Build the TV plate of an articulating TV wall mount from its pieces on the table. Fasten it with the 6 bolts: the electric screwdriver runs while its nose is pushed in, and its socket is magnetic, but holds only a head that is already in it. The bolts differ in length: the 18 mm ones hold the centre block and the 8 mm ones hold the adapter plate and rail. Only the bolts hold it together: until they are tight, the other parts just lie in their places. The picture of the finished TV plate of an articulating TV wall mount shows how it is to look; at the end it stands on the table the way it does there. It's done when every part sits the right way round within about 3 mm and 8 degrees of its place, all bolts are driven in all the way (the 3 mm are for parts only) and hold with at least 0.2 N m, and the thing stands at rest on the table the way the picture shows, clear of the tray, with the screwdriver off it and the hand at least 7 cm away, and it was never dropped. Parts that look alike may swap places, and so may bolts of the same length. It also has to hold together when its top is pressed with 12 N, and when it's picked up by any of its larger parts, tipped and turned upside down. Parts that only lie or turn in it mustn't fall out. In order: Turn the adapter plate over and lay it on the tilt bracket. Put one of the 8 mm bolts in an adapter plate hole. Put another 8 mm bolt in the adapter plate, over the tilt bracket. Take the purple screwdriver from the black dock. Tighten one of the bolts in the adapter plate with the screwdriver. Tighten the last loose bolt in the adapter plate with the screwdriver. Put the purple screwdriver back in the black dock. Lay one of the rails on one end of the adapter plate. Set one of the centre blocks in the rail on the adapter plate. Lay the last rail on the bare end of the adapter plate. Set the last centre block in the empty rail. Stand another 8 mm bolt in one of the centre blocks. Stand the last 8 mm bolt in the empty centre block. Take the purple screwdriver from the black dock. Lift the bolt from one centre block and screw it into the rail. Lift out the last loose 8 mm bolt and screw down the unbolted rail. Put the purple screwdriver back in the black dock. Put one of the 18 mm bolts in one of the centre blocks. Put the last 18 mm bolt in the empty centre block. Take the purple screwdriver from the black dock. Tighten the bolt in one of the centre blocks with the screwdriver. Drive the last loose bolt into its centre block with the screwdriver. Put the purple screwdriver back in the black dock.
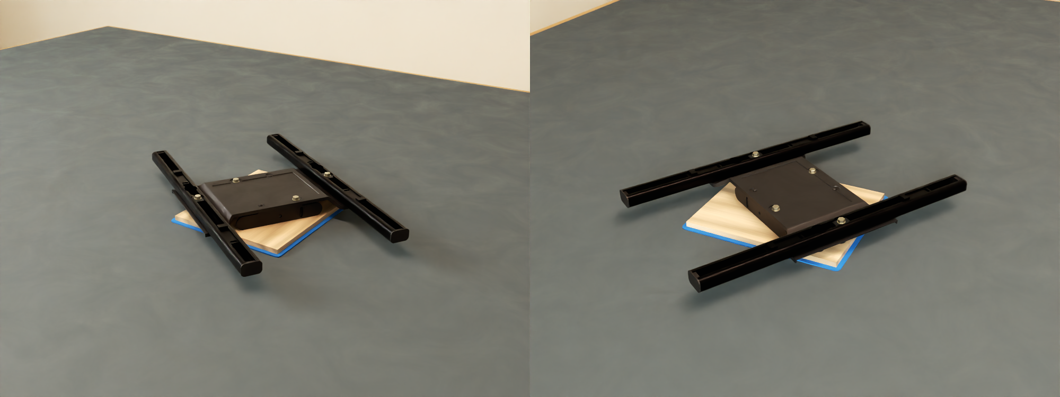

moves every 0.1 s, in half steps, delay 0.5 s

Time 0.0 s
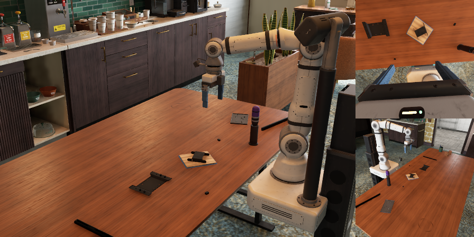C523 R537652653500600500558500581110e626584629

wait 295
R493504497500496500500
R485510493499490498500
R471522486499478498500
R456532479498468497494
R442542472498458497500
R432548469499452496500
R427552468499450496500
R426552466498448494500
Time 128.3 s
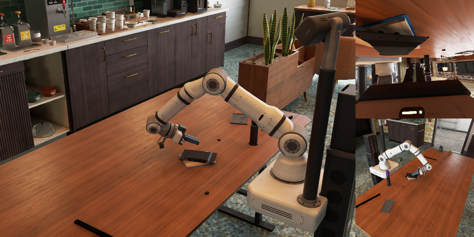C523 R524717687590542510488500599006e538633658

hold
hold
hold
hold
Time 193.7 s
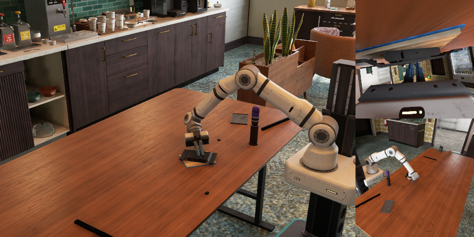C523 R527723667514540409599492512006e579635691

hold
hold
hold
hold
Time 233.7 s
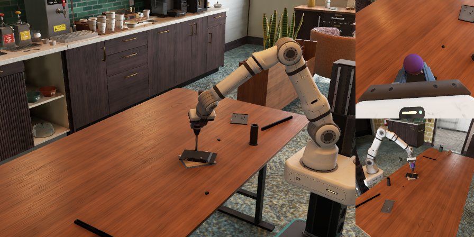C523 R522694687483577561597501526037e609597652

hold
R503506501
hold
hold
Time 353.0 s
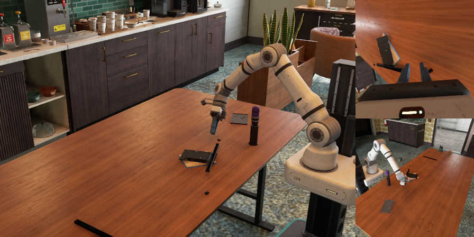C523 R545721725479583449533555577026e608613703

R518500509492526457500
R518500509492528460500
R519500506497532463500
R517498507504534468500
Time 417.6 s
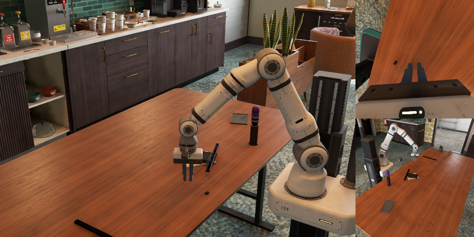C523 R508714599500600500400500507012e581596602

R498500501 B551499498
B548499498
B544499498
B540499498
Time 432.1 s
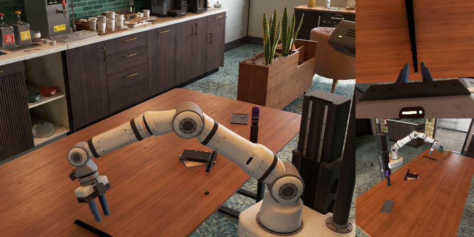C523 R435714539525595483556500583033e508627549

R488536508
R498528501
R500518500
R500508500
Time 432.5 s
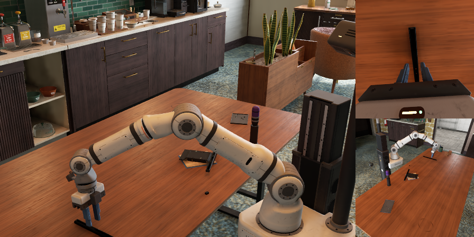C523 R426723545507600495556500583029e507628549

hold
hold
hold
hold
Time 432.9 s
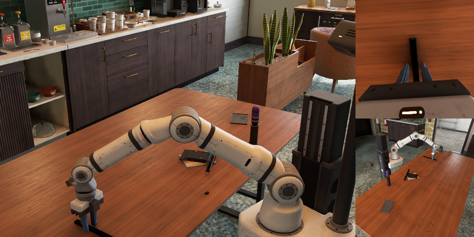C523 R422731547501600500556500583029e505631548

hold
hold
hold
hold
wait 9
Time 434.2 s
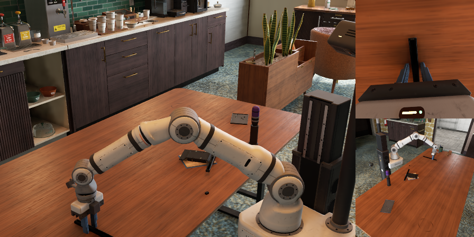C523 R422732547500600500556500583029e505631548

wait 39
R500500500501500502471
hold
hold
hold
hold
hold
hold
hold
hold
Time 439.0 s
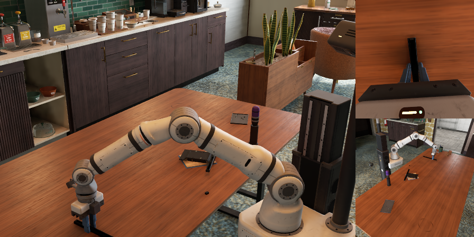C523 R422732547500600500556500583018e505631548

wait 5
R500496500
R500482500
R502466503
R508456512500504500500
R517462527499508498500
R527474549499512498500
R536484573500516500500
R544488591500520500500
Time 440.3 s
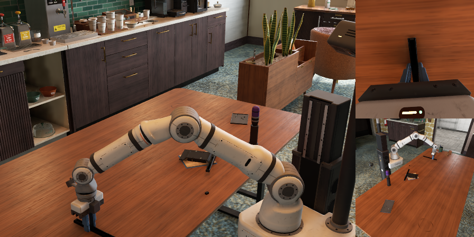C523 R422729547500600500556500583018e506629548

R549488602500522500500
R552486607500522500500
R554486606500524500500
R554486606502524499500
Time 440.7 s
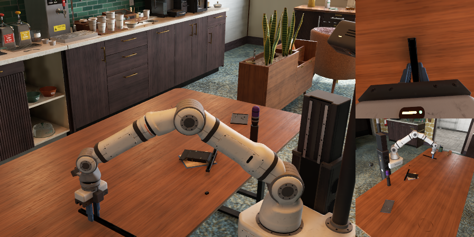C523 R426723554500600500561500579018e509625551

R555488603501524497500
R556484602501522497500
R559482600500524500500
R559484600500524500500
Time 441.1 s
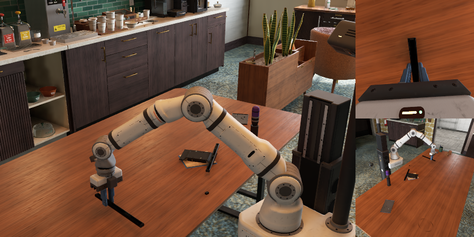C523 R437721574499600500572501569018e516618560

R561486602500524500500
R559490603502522499500
R559492603502522499500
R558494601502524499500
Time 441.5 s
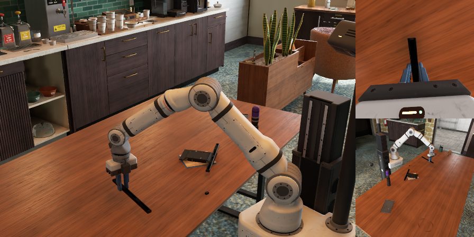C523 R450718598500600500584500554018e525611572

R558498601500524500500
R557500599500524500500
R558502601500524500500
R559506600502524499500
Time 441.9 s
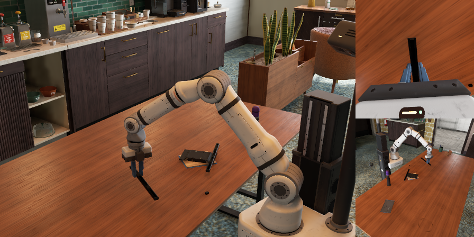C523 R461716615500600500591500542018e531609578

R561506599502524499500
R563506598502524499500
R563504598500524500500
R564506599500524500500
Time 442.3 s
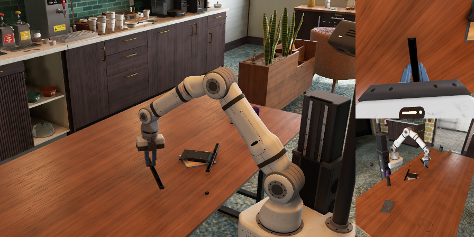C523 R473715635500600499597500526018e537609587

R561508599500524500500
R560510597502524499500
R560506597502524499500
R560504597500524500500
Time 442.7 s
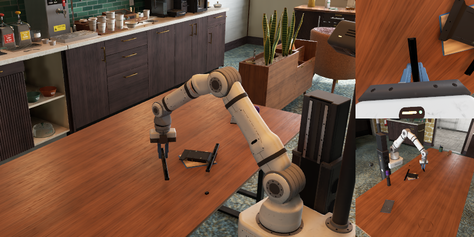C523 R486717655500600500600500509018e541611597

R557504592500524500500
R549506581502520499500
R537508564502516499500
R521520541500510500500
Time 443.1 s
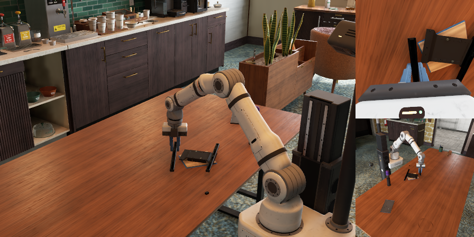C523 R498718675500600500600500492018e546615608

R510528522500506500500
R505526507
R501516502
R500510500
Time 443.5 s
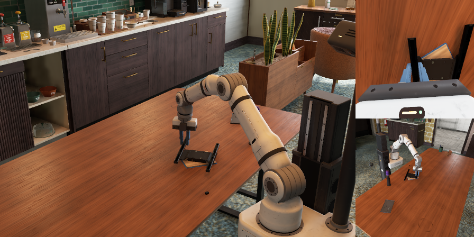C523 R509719693500600500597500477018e551622618

hold
hold
hold
hold
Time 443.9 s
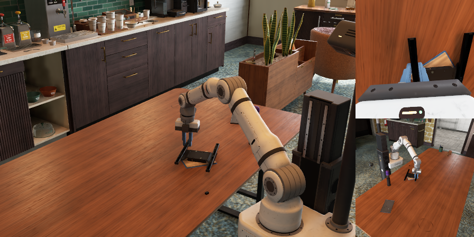C523 R512724697500600500596500473018e552627622

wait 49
R500502500
R499504498501498502500
R499508498
R501508497500498500500
R500510500
R500508500
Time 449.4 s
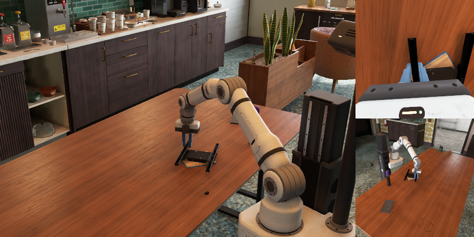C523 R512725697500600500596500473018e551627622

hold
R499502498
hold
R500502500500498500500
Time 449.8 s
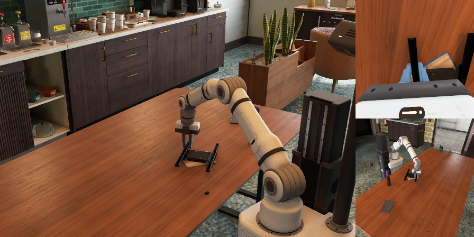C523 R512727696500600500597500474018e551628623

R500500500
hold
hold
hold
hold
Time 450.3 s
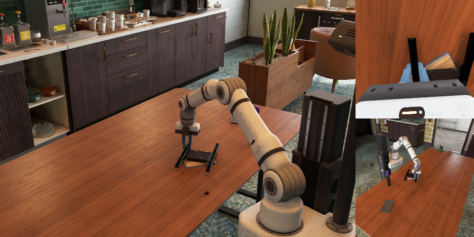C523 R512727696500600500597500474018e551628623

hold
hold
R500500500500496500500
R500500500500494500500
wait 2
R500500500502502499500
R500500500502504499500
R500500500501506502500
